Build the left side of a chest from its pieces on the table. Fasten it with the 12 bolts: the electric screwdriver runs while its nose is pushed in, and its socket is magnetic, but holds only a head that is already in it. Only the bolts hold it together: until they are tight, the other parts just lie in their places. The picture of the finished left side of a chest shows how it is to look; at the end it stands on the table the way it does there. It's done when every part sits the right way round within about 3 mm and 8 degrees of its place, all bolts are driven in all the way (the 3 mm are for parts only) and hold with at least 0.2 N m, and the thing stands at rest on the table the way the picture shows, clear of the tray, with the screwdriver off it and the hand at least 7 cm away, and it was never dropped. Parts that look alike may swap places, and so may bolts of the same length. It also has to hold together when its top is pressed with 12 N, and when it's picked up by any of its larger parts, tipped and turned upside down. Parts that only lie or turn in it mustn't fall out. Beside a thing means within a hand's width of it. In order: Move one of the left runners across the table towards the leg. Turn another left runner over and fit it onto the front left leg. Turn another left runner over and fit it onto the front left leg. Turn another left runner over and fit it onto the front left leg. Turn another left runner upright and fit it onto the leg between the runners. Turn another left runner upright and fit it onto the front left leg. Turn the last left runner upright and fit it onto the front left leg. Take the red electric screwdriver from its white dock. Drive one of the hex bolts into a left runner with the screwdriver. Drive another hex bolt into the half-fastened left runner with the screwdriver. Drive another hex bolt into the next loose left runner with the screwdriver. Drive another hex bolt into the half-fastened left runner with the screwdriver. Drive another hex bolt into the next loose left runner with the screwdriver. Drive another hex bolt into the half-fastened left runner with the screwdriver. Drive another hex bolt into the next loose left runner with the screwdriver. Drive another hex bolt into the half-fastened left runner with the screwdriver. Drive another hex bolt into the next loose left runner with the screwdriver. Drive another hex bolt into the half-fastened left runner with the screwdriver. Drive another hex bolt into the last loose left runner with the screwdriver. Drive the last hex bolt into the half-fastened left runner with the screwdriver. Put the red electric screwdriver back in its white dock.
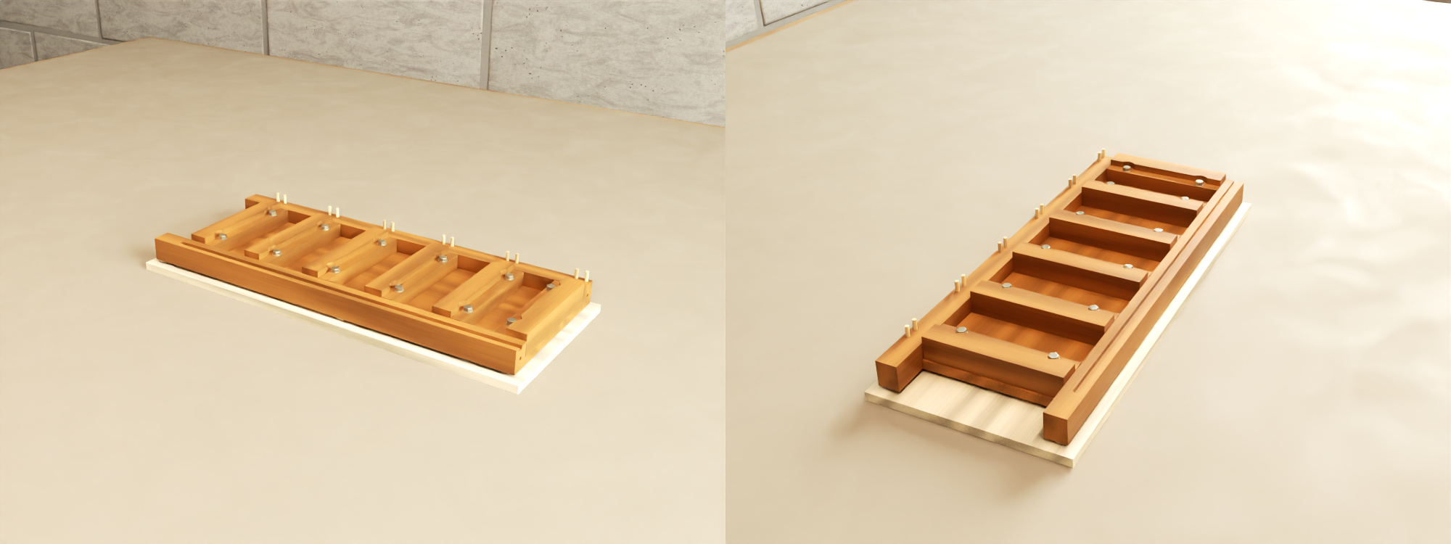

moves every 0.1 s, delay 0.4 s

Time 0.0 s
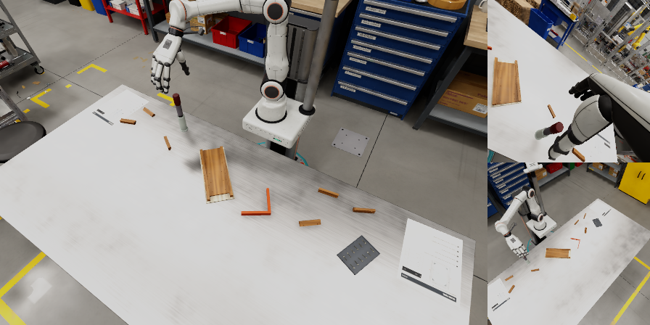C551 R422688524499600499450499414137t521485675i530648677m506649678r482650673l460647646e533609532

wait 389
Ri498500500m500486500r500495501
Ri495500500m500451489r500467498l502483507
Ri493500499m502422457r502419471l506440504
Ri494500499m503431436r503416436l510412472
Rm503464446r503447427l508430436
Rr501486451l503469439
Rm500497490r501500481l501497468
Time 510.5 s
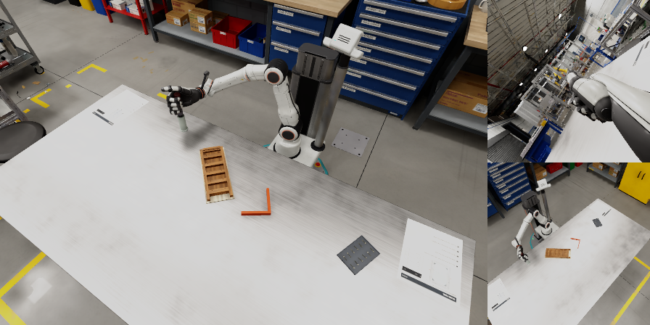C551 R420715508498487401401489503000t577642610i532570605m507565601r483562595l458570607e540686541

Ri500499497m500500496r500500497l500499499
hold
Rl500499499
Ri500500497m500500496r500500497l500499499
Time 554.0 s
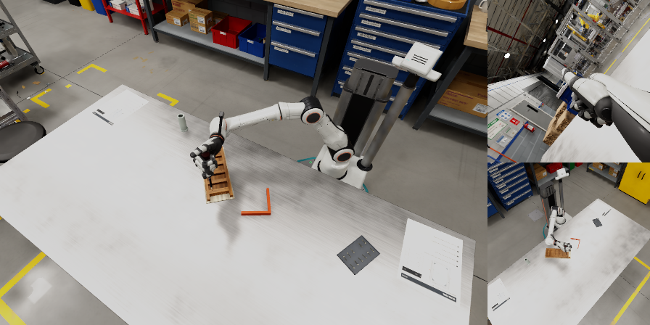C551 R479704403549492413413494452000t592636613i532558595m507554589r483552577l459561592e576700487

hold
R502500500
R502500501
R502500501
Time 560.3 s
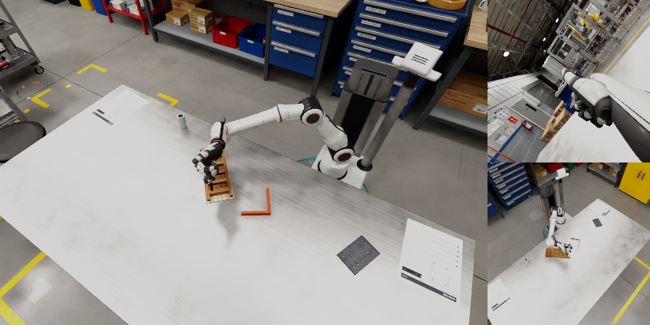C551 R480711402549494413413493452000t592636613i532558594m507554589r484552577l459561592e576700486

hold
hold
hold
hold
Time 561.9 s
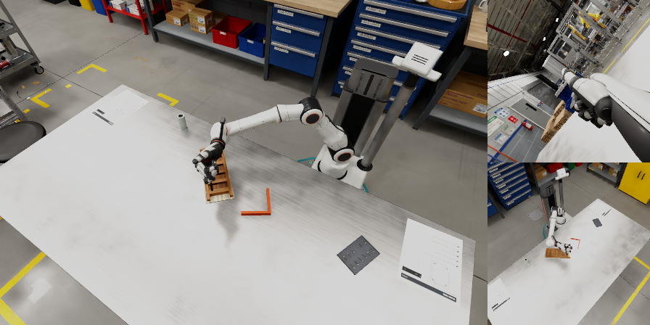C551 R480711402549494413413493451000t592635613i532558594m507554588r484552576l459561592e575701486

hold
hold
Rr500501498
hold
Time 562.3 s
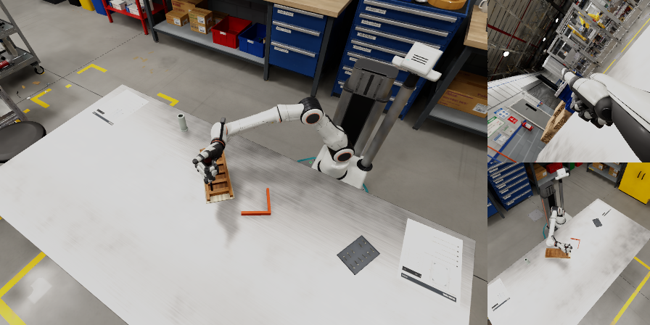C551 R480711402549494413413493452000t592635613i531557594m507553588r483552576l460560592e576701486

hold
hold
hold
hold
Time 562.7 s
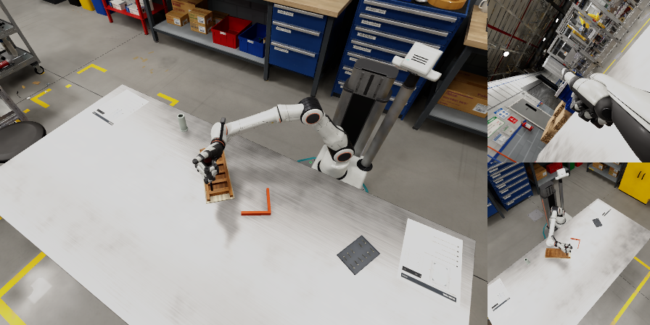C551 R480711402549494413413493452000t592635613i531557594m507553588r483552576l460560592e576701486

hold
hold
R499501504498500499500
R498496509496500498500
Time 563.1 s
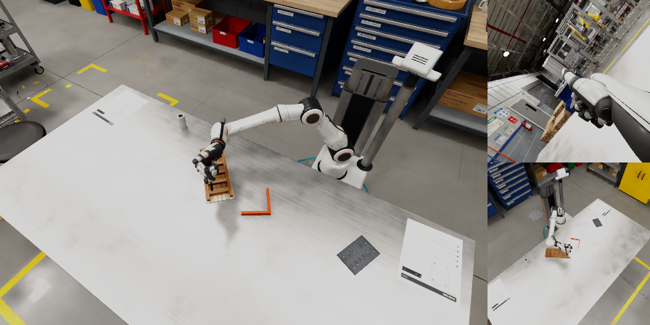C551 R480711402549494413413493452000t592635613i531557594m507553588r483552576l460560592e576701486

R494494516493501497500
R491494524489501495500
R489495530486501494500
R487496532485501494500
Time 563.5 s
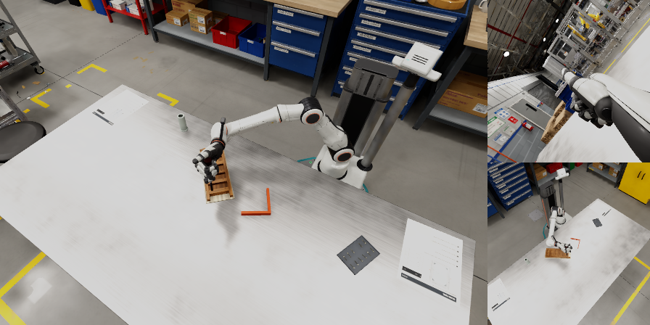C551 R480711402549493413413493452000t592635613i531557594m507553588r483552576l460560592e575701486

R486498532485502493500
R487500530485502493500
R489502527487502494500
R491503522490502495500
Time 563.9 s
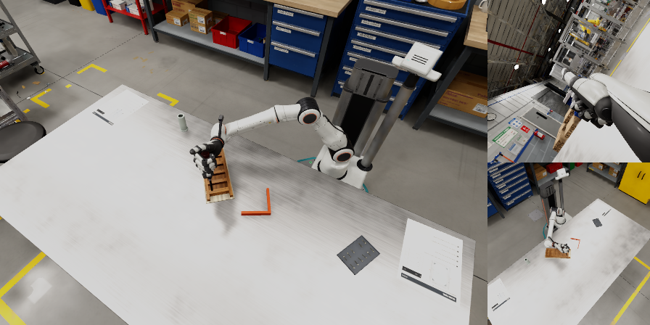C551 R476707411547476415412490454000t592635613i531557593m507553588r483552576l460560592e573703488

R494502515493501496500
R497500508497500498500
R499499504
R500496502
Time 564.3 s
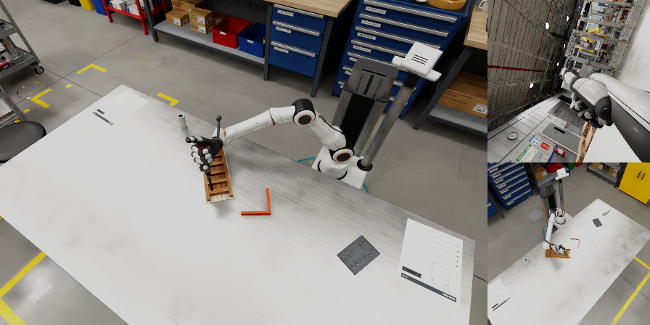C551 R470705424541453422409489459000t592635613i531557593m507553588r483552576l460560592e569706490

R500492503
R500488505r500501498
R500486505
R500487506
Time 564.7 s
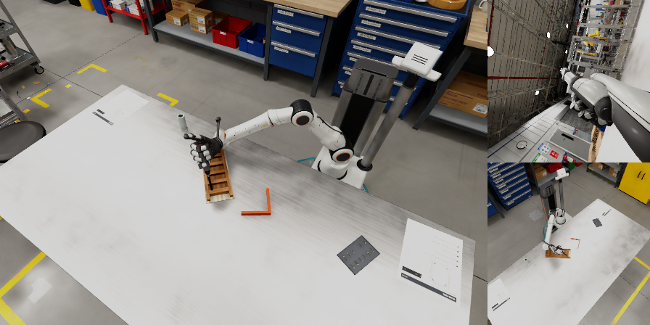C551 R468706429538445425409490461000t592635613i531557593m507553588r483552576l460560592e568707491

R500490505500501500500m500503495
hold
R502497500
hold
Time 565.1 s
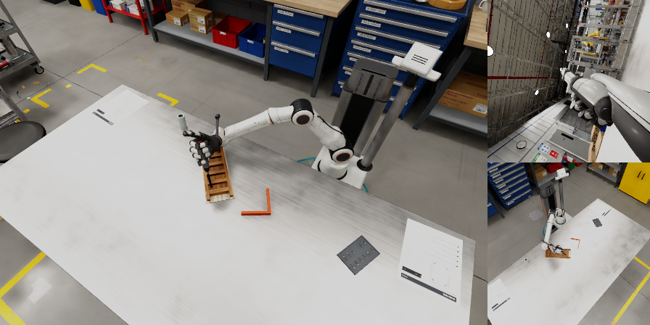C551 R467702431538446425409490461000t592635613i531557593m507553588r483552575l460560591e568707492

hold
R501498500
hold
hold
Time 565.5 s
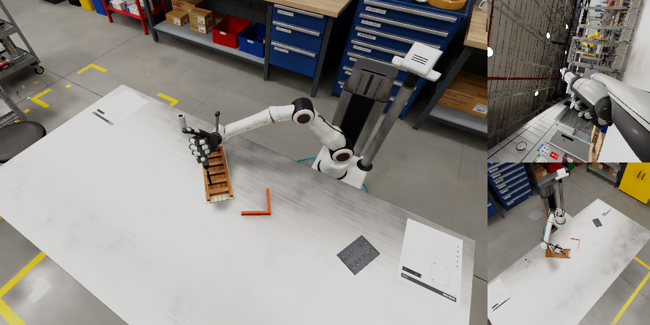C551 R467700432537446425408491462000t592635613i531557593m507553587r483552575l460560591e569706492

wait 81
R503496499
R506489496501499501500
R511484492503499502500
R520487484505499503500
R529491477507499503500
R536494471508498504500
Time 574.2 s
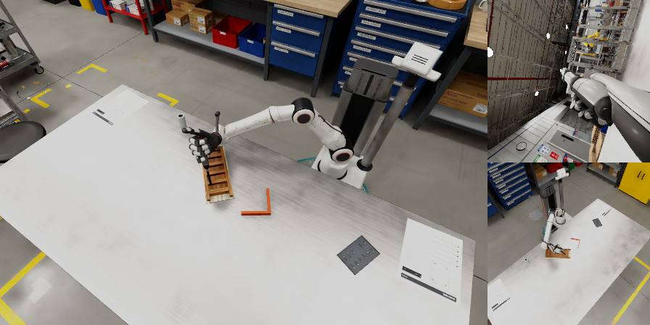C551 R467700432537446425408491462000t592635613i531557593m507553587r483552575l460560591e569706492

R540496469509497505500
R541498468510497505500
R541498468510497505500
R541499468510497505500
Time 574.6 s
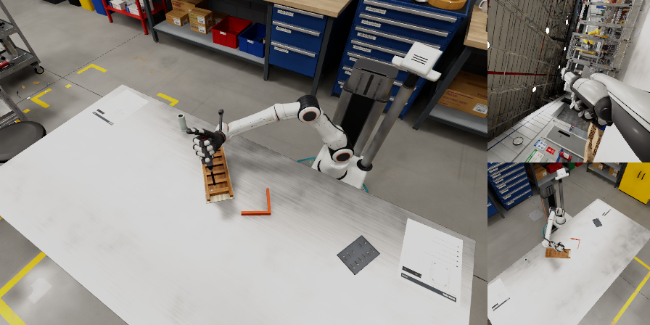C551 R475695425540452422409491460000t592635613i531557593m507553587r483552575l460560591e576700490

R541501468511497506500
R540501468511497506500
R541501468510497505500
R541501469510497505500
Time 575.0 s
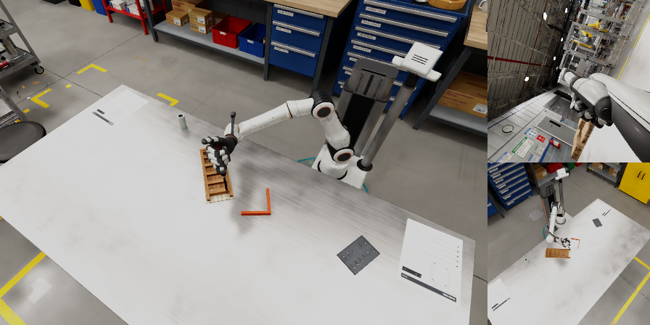C551 R494696408545466418411492455000t592635613i531557593m507553587r483552575l460560591e592690487

R541501469511498505500
R541502469511498505500
R542504469510497506500
R541505471510497505500
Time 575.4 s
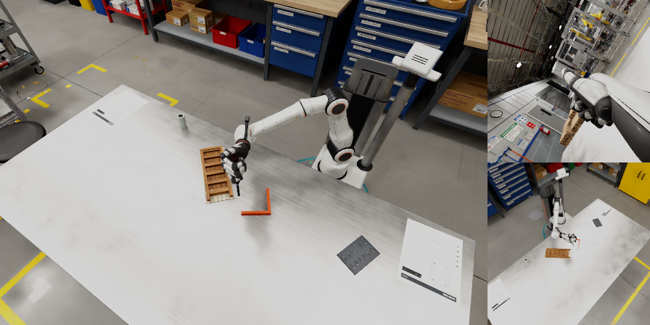C551 R510698396550479416413493451000t592635613i531557593m507553587r483552575l460560591e601687486

R541505471511498505500
R542506471511498505500
R542507471511498505500
R543509471510498506500m500503495
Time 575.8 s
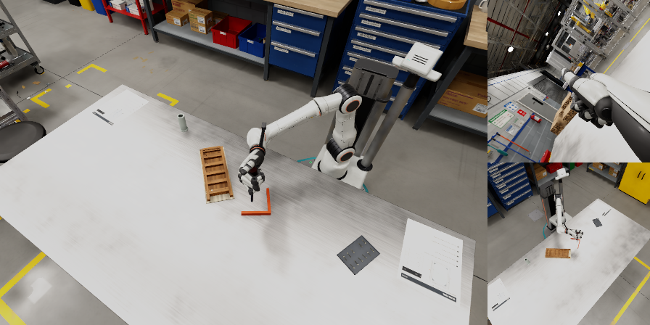C551 R528700381554494416416495446000t592635613i531557593m507553587r483552575l460560591e613683487

R542509471510498506500
R541510472511498505500
R540510472511498505500
R539510473511498505500
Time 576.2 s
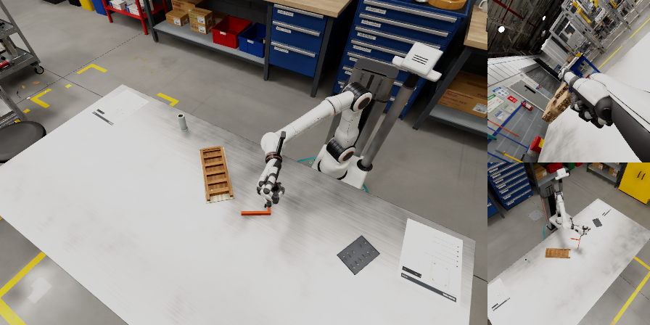C551 R549706366557511419418499442000t592635613i531557593m507553587r483552575l460560591e624682489

R539510473511498506500
R540511473510498506500
R541512473510498506500
R541512474511498505500
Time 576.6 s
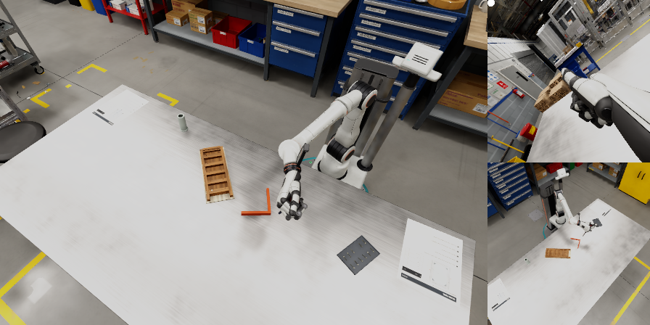C551 R565711354559524423420502440000t592635613i531557593m507553587r483552575l460560591e628681491

R541513475511498505500
R541514475510498506500m500503495
R542514475510498506500
R542513477511498505500
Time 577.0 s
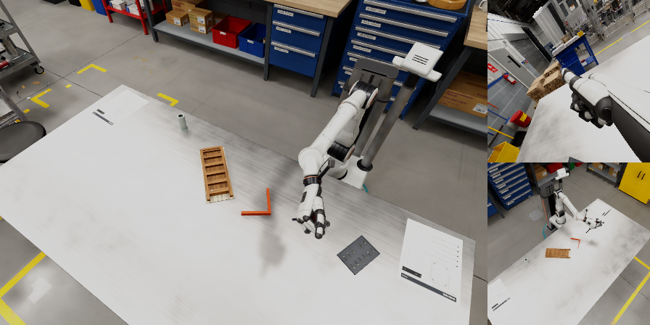C551 R582718342560539430422506437000t592635613i531557593m507553587r483552575l460560591e629681491

R543515477511498505500
R542516478510498506500
R542516479511497506500
R541518480511497505500
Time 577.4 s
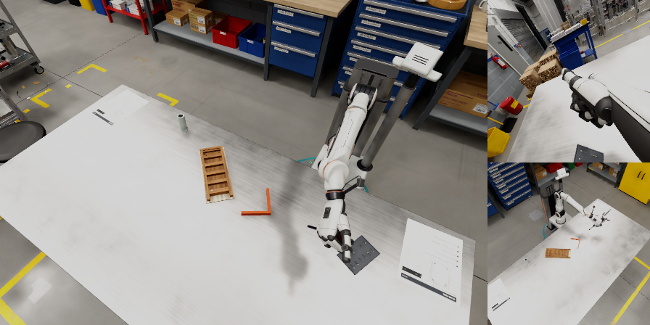C551 R601725331559553439424510436000t592635613i531557593m507553587r483552575l460560591e628682487

R540521480511497505500
R540522480510497505500
R541522480510498506500
R540523482510498506500
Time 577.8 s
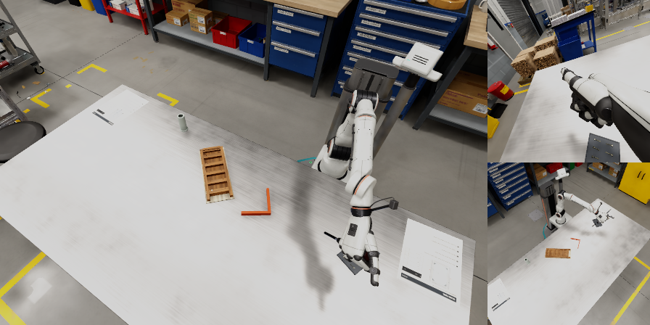C551 R620733321557565451426516435000t592635613i531557593m507553586r483552575l460560591e627683478

R537522484509497505500
R529521488507498504500
R521520492506499503500m500503495
R515520495504499502500
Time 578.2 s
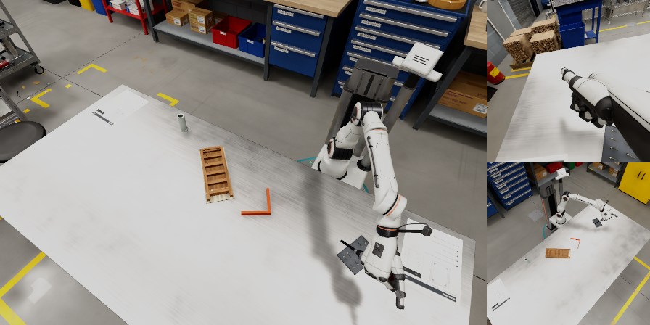C551 R638745312554576464427521435000t592635613i531557593m507553586r483552575l460560591e629687463

R510520497503499501500
R506517499502499501500
R504513500
R502508501
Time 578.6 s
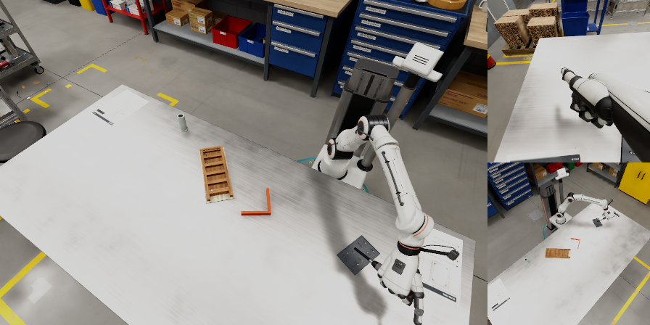C551 R651755306551583475427525436000t592635613i531557593m507552586r483552575l460560591e633692450

R500504501m500503495
hold
hold
hold
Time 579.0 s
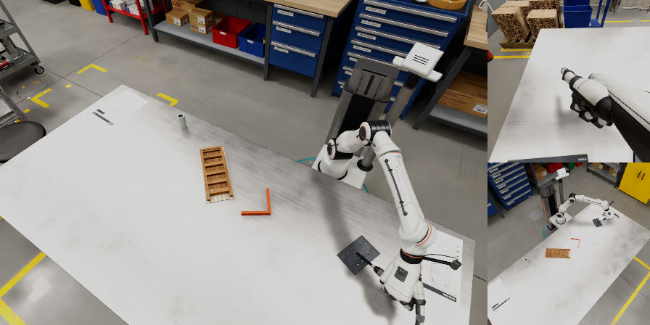C551 R654764305550584478428526436000t592635613i531557593m507552586r483552575l460560591e634694447

R499498501501500501500
hold
hold
hold
hold
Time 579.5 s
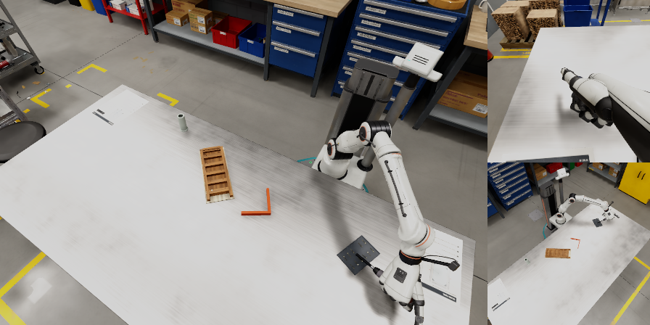C551 R655766305550583478428526435000t592635613i531557593m507552585r483552575l460560591e634694447

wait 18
R498499503
R497500504
R497500504
R497499504
R497499504
R498499504
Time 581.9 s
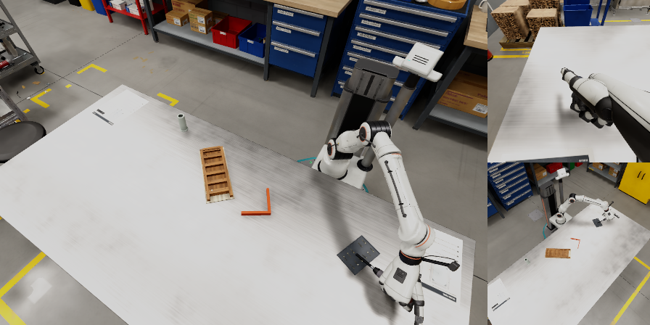C551 R654766305550584478428526436000t592635613i531557593m507552585r483552575l460560591e634695447

R498499504
hold
R498498503
hold
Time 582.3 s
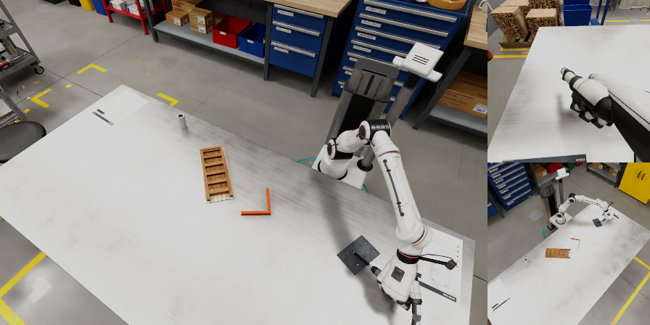C551 R653767306550584478428526436000t592635613i531557593m507552585r483552575l460560591e633694448

R499499503
R499499503
R499498503
R498498503
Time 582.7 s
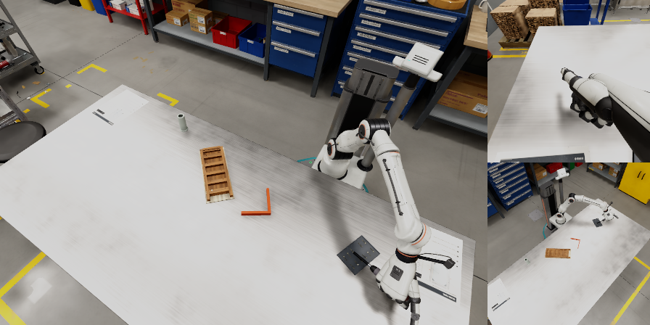C551 R653767307550584478428526436000t592635613i531557593m507552585r483552575l460560591e633693448

R498499504
Rm500503495
R499498503r500501498
R498498503
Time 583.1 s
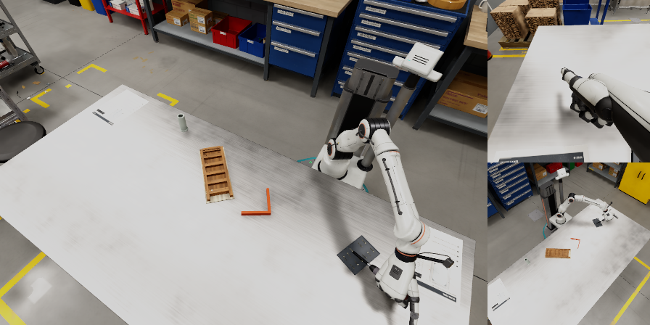C551 R652767308550584478428526436000t592635613i531557593m507552585r483552575l460560591e633693449

R498498503
R498498503
hold
R499498502
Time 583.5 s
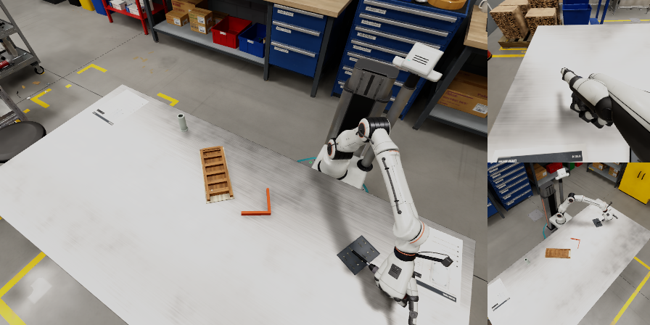C551 R652767309550584478428526436000t592635613i531557593m507552585r483552575l460560591e633693450

R499497502
hold
R499496502
R499496502
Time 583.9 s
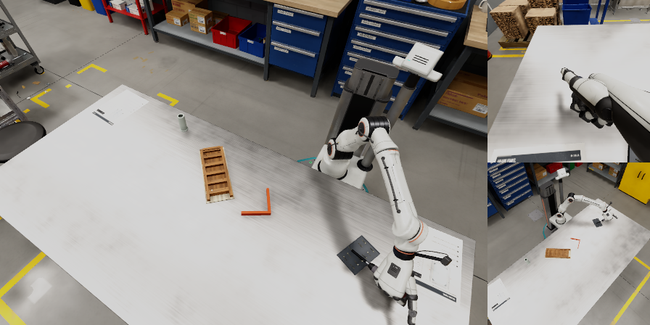C551 R652767309550584478428526436000t592635613i531557593m508552584r483552575l460560591e633692450

hold
R499497502
R500497501
R501497500
